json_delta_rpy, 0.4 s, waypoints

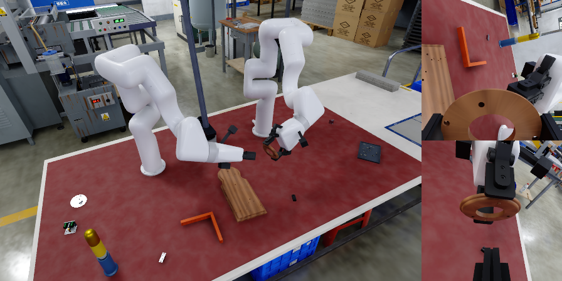R 433 0 226, 19 92 -33, 87 0 50, 0. L 435 104 218, 18 -92 -34, -22 -38 90, 78. Camera 1057 -404 858, -74 30 -60, 41 91 -6

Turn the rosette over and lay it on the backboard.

{"right": {"grip": 0.01}, "left": {"position": {"x": 1.8, "y": -14.5, "z": -3.6}, "rotation": {"roll": -0.8, "pitch": -0.2, "yaw": 0.6}, "grip": 0.76}}
